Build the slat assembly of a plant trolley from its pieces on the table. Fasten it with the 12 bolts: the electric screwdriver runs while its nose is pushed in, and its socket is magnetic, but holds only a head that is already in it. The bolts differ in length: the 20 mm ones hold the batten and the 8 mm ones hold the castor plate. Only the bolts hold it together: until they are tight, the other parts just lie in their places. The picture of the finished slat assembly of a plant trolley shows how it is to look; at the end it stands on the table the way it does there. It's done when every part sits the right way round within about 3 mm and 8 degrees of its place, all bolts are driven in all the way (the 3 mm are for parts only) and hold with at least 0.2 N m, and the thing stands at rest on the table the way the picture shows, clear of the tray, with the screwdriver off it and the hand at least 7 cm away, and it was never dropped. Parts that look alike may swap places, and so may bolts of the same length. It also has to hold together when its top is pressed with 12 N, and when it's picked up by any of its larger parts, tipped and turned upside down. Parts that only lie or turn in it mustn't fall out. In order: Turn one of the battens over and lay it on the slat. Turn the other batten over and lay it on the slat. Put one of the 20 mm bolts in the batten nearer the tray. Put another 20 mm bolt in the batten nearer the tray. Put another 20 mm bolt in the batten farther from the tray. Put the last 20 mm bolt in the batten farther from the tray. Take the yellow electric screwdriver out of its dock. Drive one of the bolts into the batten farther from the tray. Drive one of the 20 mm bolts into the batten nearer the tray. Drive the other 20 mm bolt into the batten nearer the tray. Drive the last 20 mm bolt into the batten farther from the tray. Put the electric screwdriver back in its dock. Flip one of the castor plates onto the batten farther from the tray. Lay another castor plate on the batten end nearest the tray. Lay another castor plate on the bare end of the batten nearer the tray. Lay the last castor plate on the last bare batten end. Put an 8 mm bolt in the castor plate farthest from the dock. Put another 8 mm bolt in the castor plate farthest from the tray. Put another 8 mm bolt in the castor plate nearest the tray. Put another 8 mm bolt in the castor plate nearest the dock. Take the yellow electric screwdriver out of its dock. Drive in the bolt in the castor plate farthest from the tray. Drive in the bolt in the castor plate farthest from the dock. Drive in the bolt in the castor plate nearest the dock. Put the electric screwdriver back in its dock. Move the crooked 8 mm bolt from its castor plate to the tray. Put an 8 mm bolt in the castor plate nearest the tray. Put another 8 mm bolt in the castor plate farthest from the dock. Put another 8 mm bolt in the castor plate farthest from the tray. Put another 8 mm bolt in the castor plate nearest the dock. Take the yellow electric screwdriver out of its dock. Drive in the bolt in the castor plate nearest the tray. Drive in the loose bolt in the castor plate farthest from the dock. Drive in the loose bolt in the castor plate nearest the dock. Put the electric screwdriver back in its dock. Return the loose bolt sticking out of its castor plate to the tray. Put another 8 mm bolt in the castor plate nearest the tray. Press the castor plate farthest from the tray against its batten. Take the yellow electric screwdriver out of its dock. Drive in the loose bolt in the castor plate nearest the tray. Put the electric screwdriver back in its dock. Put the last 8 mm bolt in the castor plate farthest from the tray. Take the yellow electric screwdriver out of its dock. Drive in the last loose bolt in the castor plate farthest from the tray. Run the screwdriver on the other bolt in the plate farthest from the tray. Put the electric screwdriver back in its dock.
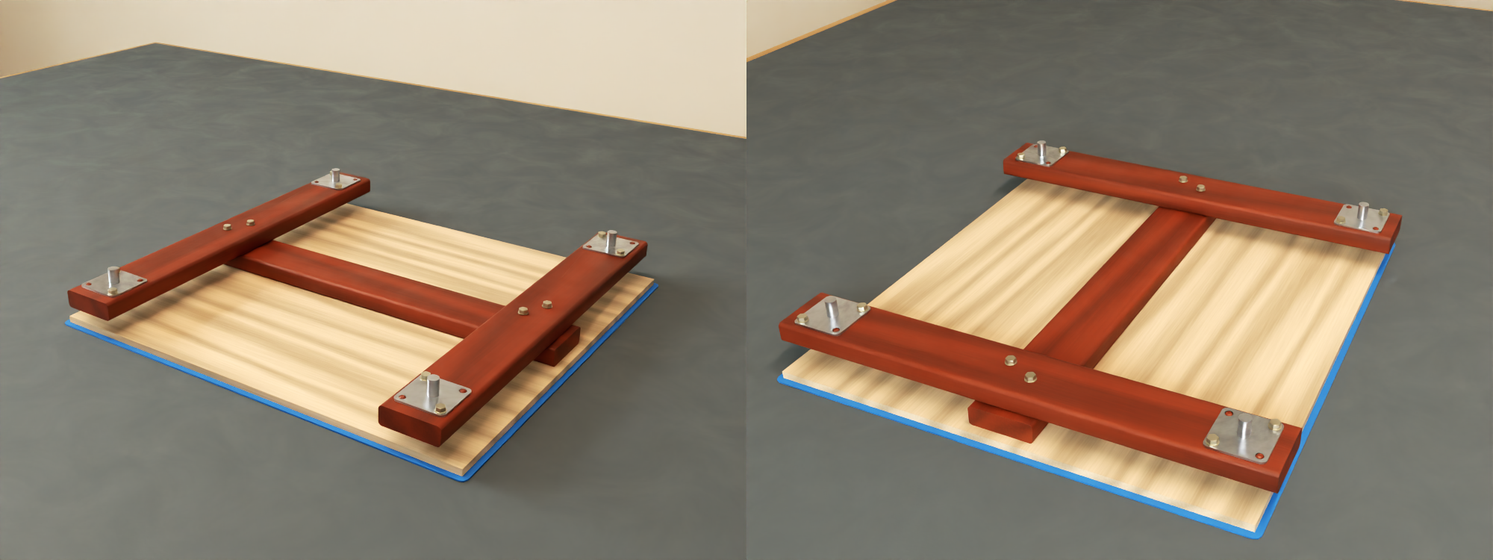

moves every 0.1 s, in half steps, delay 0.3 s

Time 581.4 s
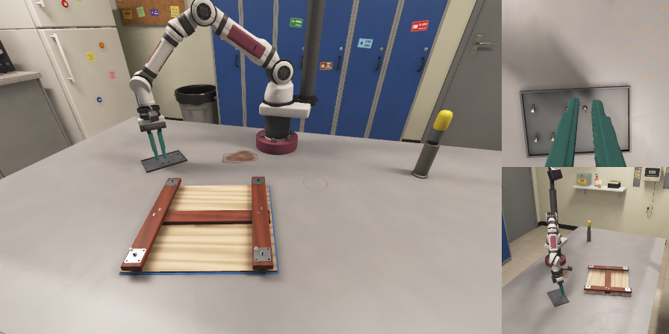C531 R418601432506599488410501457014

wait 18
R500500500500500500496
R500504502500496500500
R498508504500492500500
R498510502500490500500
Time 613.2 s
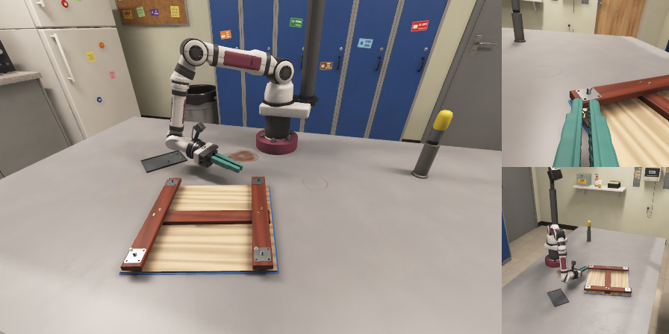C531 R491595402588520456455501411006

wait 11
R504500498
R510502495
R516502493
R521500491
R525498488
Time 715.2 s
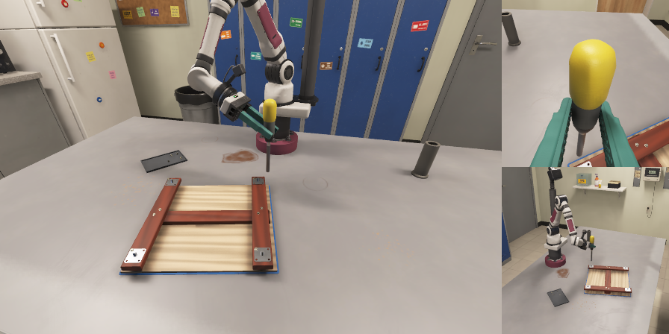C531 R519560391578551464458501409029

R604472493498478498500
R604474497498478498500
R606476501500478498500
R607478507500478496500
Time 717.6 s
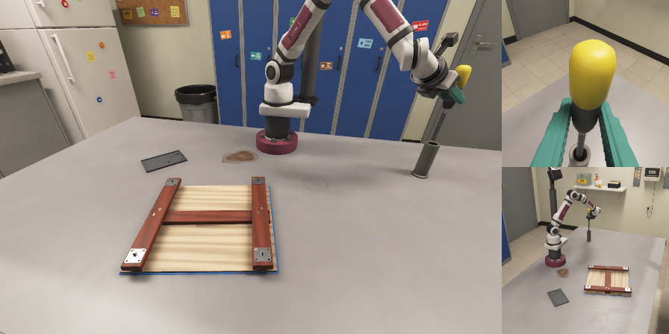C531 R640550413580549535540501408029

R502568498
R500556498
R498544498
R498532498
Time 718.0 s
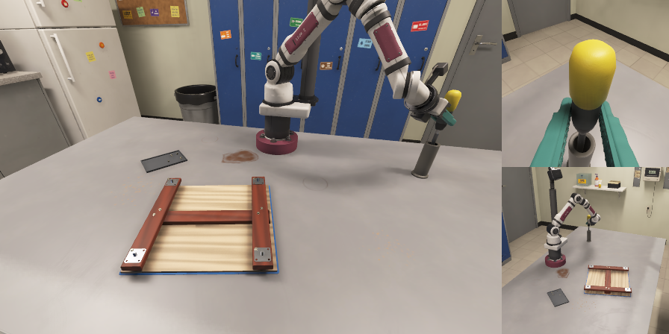C531 R641567413580549535540501408029

R498520500
R500512500
R502508502
R502504502
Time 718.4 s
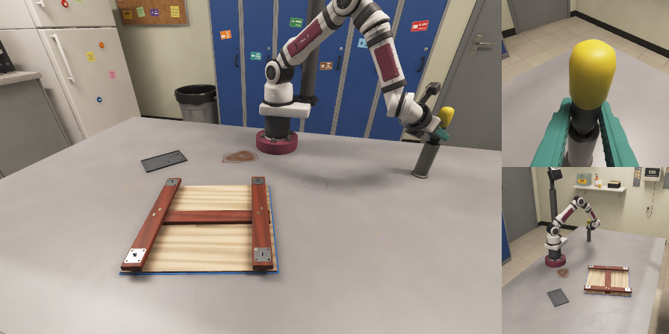C531 R640575413580549535540501408029

hold
hold
hold
hold
hold
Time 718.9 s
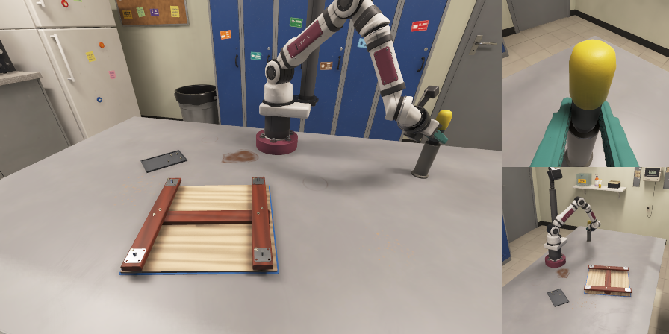C531 R640576413580549535540501408029

R504504502500500500521
hold
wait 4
R496498498
R488496495
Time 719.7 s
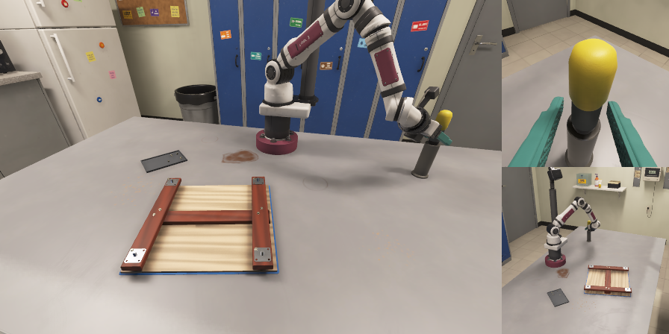C531 R641577413580549535540501408050

R477494490
R465492484
R456490479
R454488479
R459490483
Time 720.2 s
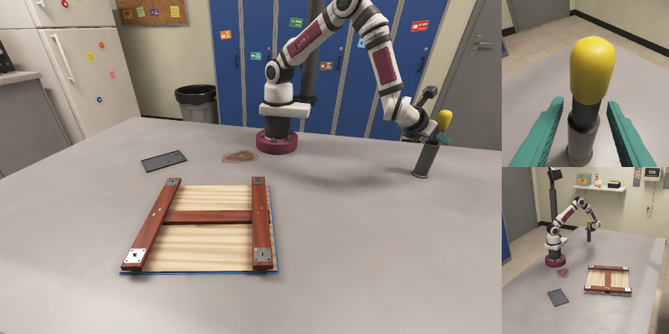C531 R638576412580549535539500408050

R471494488
R483496491
R490498497
hold
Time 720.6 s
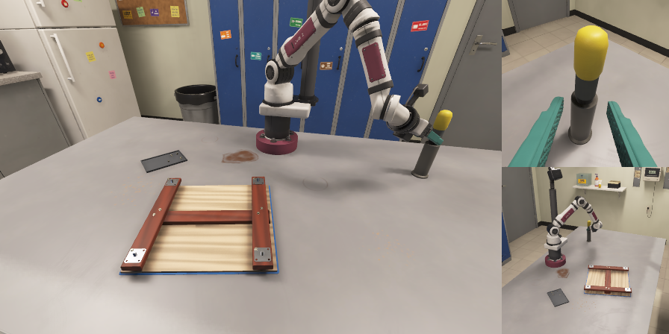C531 R629574408580549534539500408050

R498500500
hold
hold
hold
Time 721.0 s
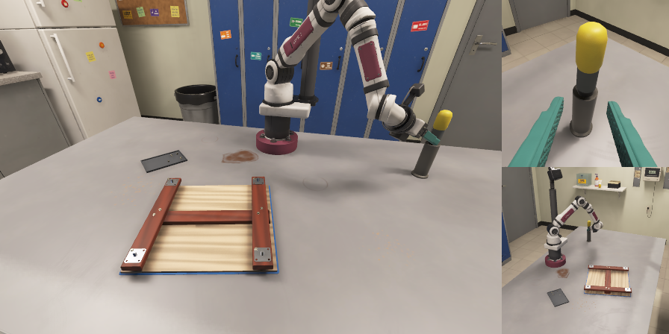C531 R626573407580549535540501408050

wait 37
R500500500500500500491
R494500496500502500500
R485500491500504500482
R471502482500506500500
R456504473500510498492
R439504462500514498500
R423508455500516498491
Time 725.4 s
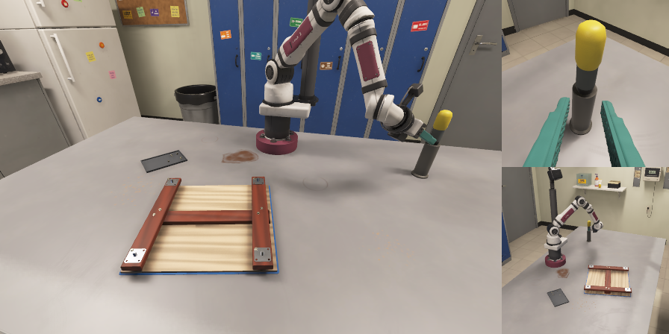C531 R624573405581549533538501407032

R411506454500518498500
R405502452500520498500
R403502455500520500500
R403504459500520500500
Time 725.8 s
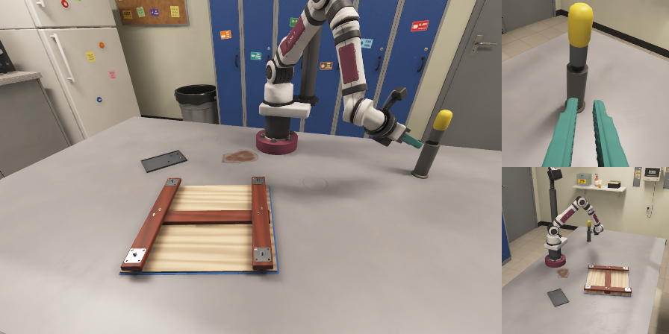C531 R609575397585547524528500404015

R403504463500520498500
R401504465500520498503
R400506469498520500500
R398506471498520500500
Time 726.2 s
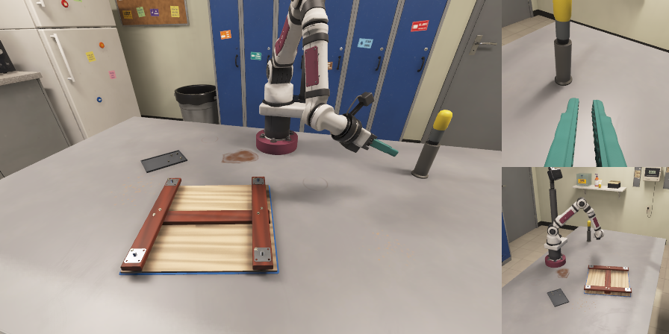C531 R591575389588546513515499401015

R394508475500520498496
R388510480500520498500
R389508484500518500500
R393506483500518500500
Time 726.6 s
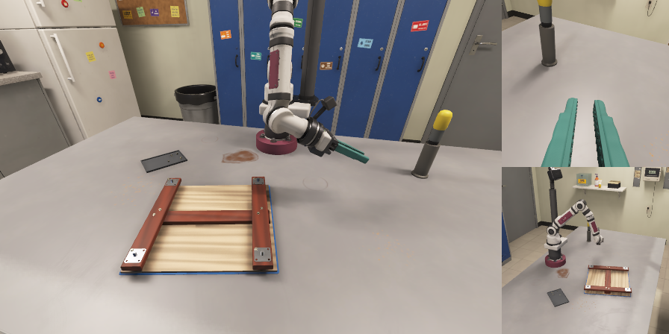C531 R567576382590544497498498400018

R395506487500520498500
R395508491500520498500
R391508493500518500500
R390508498500518500500
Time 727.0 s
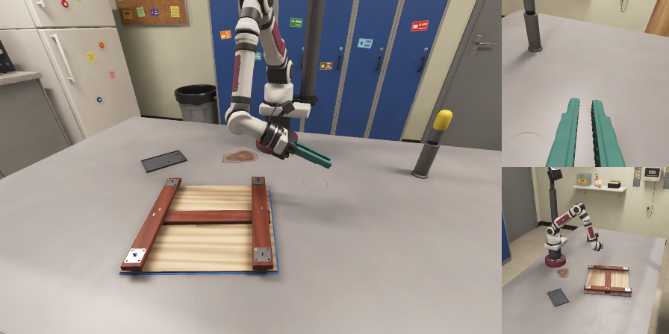C531 R543577378589542484483498401014

R390508502500520498500
R390512506500520498500
R390514508500520500500
R390512510500520500500
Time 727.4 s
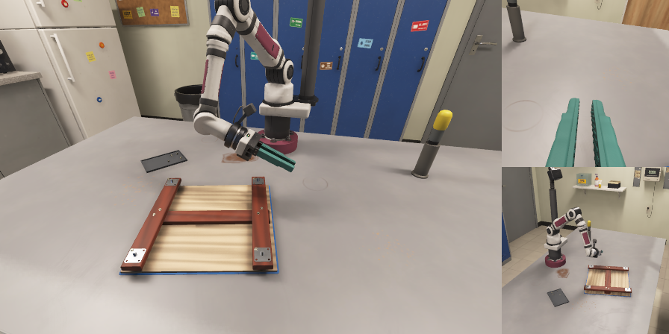C531 R520579378587541471469498405014

R393512513500520498500
R397516515500520498500
R395516519500520498500
R391512525500520500500
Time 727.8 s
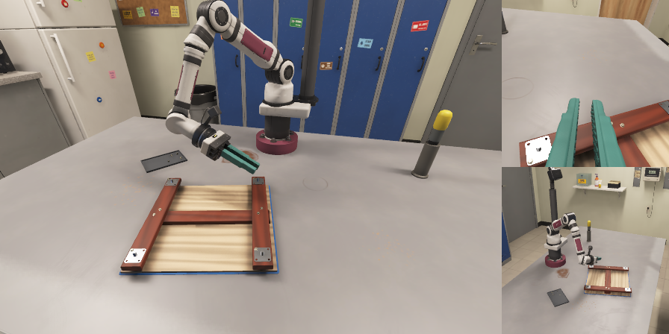C531 R496581380582539459456498410014

R390508530500520500500
R392506531500522498500
R394510533500522498500
R394514537500522498500
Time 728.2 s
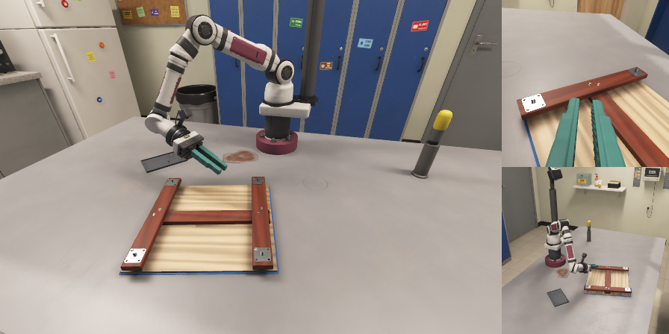C531 R477583384577538449445499416014

R399518541500522498500
R402522539500520498500
R414524534500518500500
R434526531500516500500
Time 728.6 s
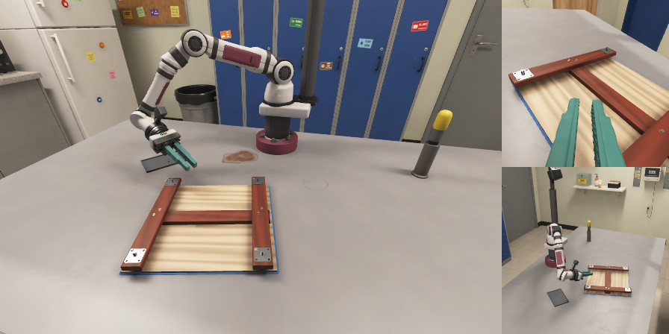C531 R451586393568536436432500427014

R455528523500514500500
R471528516
R483522509500506500500
R492516503
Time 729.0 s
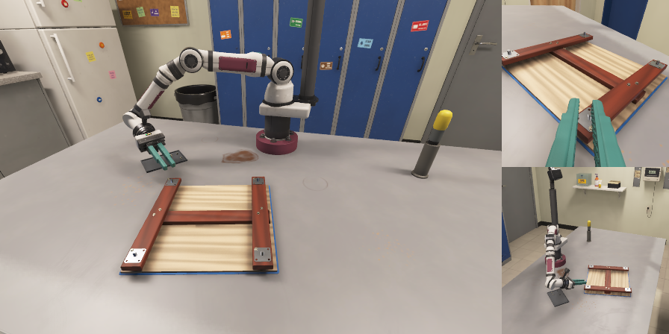C531 R435591400561535428424501435014

R498510500
hold
hold
hold
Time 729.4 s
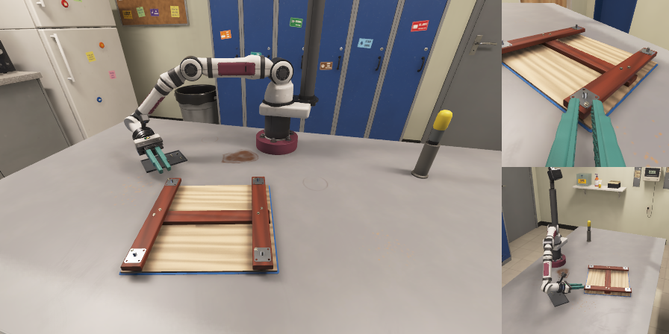C531 R432595402558534426422501438014

R500500498
hold
hold
hold
hold
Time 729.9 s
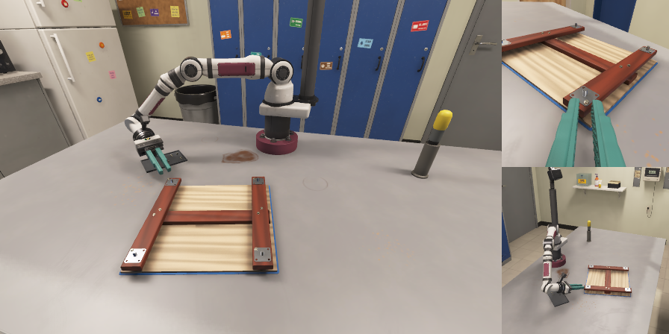C531 R432595402558534426421501438014

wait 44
R502500496500500500503
R505502492
R509506489500500500496
R511508487
R511506485
R509504487
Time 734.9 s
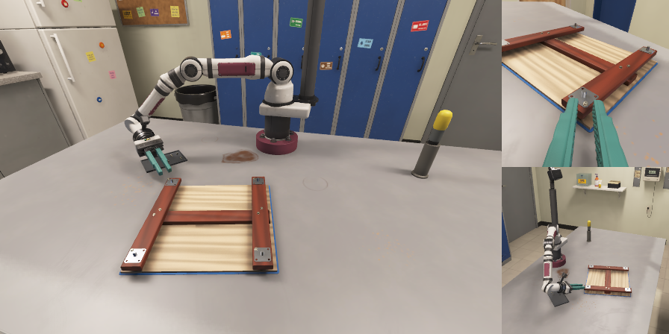C531 R433596400558534426421501438017

R507504491
R504502494
R504502494
R504502494
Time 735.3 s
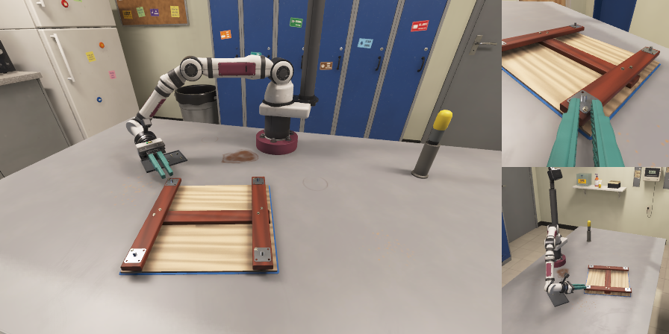C531 R435597398558534426421501438012

hold
R500502500
R500502500500500500488
hold
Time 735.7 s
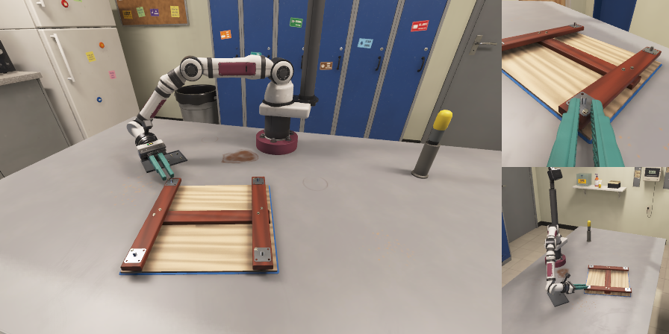C531 R436597396558534426421501438012

hold
hold
hold
hold
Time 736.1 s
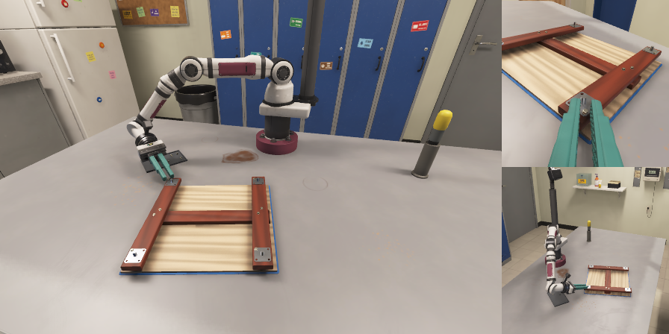C531 R436598396558534426421501438006

hold
hold
hold
hold
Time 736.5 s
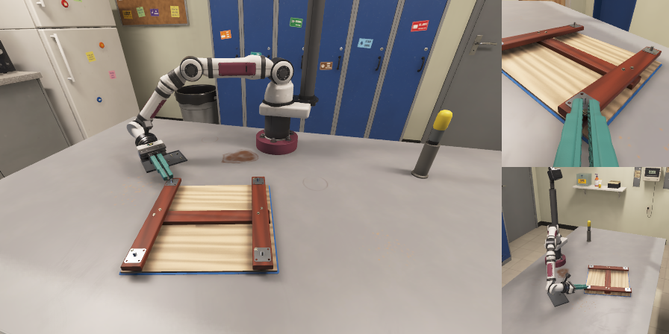C531 R436598396558534426421501438006

hold
hold
hold
hold
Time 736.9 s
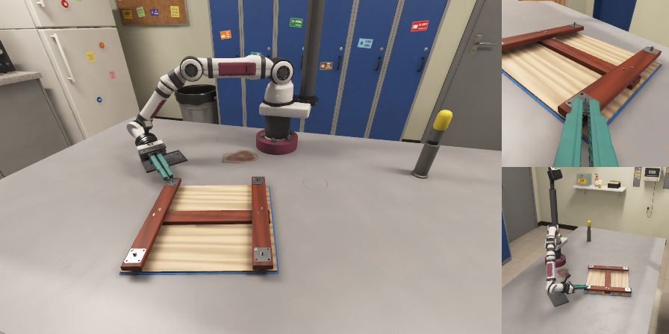C531 R436598396558534426421501438006

hold
hold
hold
hold
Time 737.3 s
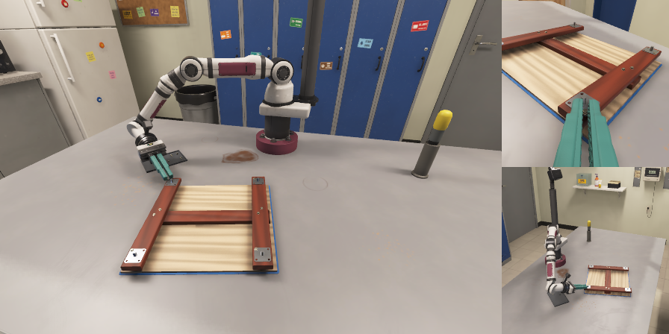C531 R436598396558534426421501438006

hold
hold
hold
hold
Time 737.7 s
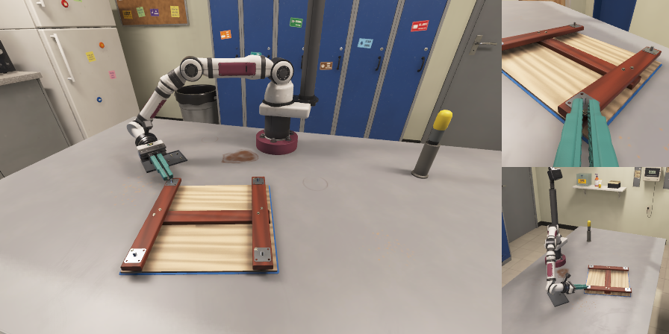C531 R436598396558534426421501438006

hold
hold
hold
hold
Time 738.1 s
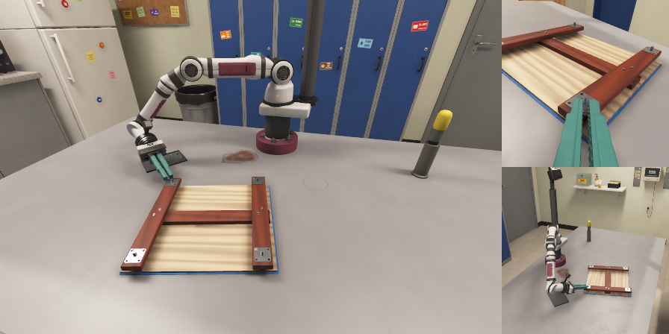C531 R436598396558534426421501438006

hold
hold
hold
hold
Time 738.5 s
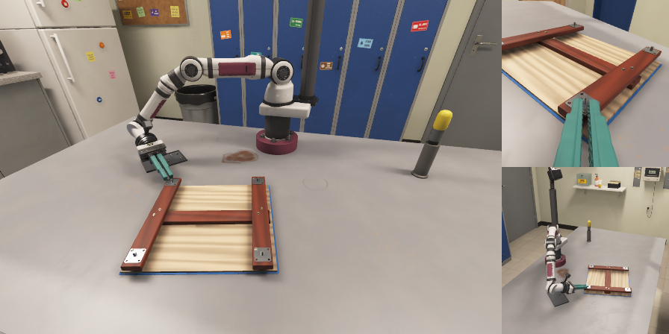C531 R436598396558534426421501438006

hold
hold
hold
hold
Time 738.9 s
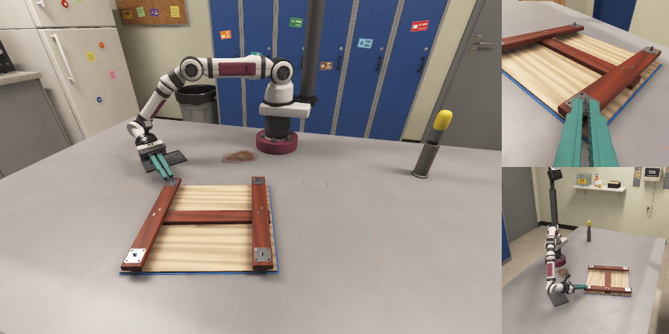C531 R436598396558534426421501438006

hold
hold
hold
hold
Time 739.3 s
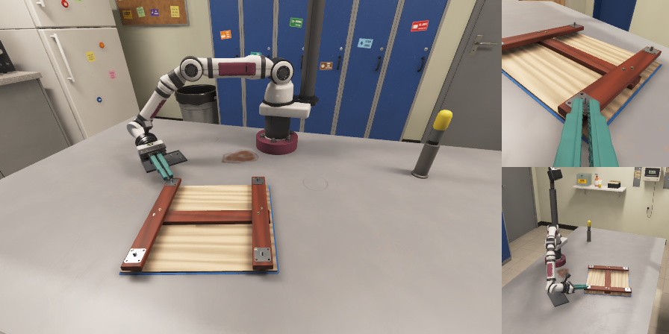C531 R436598396558534426421501438006

hold
hold
hold
hold
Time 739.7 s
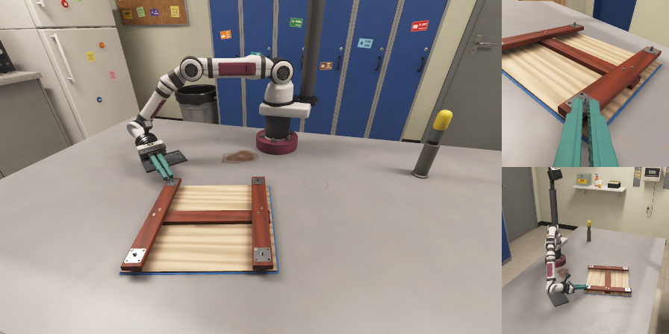C531 R436598396558534426421501438006

hold
hold
hold
hold
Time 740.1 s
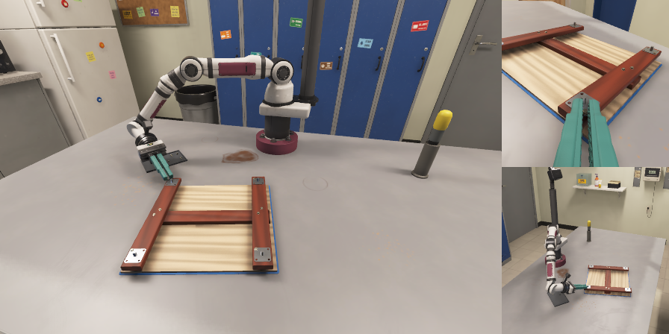C531 R436598396558534426421501438006

hold
hold
hold
hold
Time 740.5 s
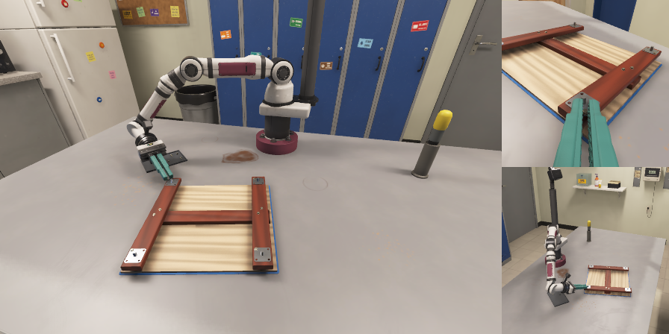C531 R436598396558534426421501438006

hold
hold
hold
hold
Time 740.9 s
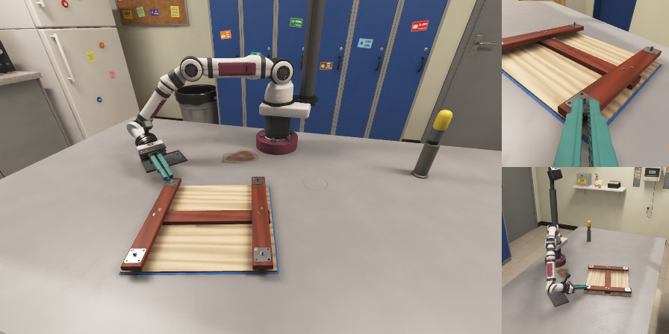C531 R436598396558534426421501438006

R500500500502498500500
R500500502502498502500
R500500500502500502500
R500498500504502502500
